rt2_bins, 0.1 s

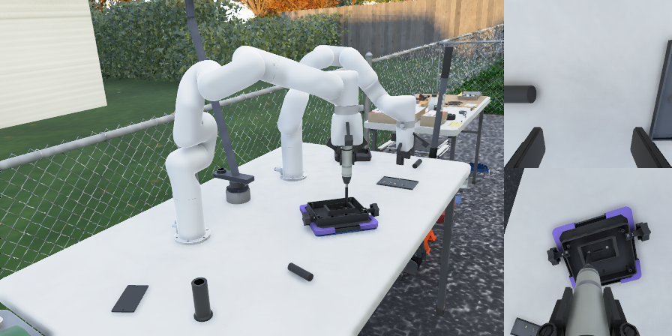R 466 27 239, 1 0 -100, -88 -48 -1, 33. L 475 601 63, 0 0 -100, 1 -100 0, 88. Camera 1039 -1213 677, -59 74 -32, 80 60 -7

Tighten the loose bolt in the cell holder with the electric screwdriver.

0 128 128 128 128 128 128 255 128 128 128 128 128 128 2
